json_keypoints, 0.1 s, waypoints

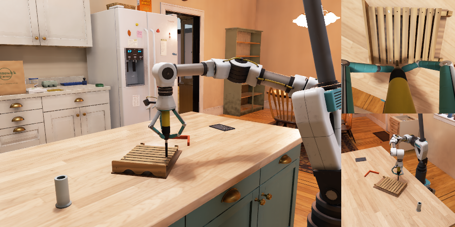R 573 269 107, 2 -3 -100, 2 -100 3, 20, tips 0 -17 166, 14 8 166, -15 8 165. Base. Camera -186 1000 446, 69 -69 -20, -71 -71 -1
{"arm": {"points": [569.8, 272.6, 227.3, 572.2, 289.3, 106.8, 573.2, 249.1, 108.0], "thumb": [0.0, -16.6, 165.8], "index": [14.0, 7.9, 165.6], "middle": [-14.7, 7.9, 165.4]}, "base": [0.0, 0.0, 0.000]}

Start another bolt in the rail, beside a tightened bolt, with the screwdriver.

{"arm": {"points": [569.8, 271.8, 225.9, 572.7, 280.9, 105.6, 573.2, 255.7, 106.3], "thumb": [0.0, 3.6, 151.8], "index": [-8.9, -4.9, 148.6], "middle": [9.4, -9.2, 144.9]}, "base": [0.0, -0.6, 0.000]}
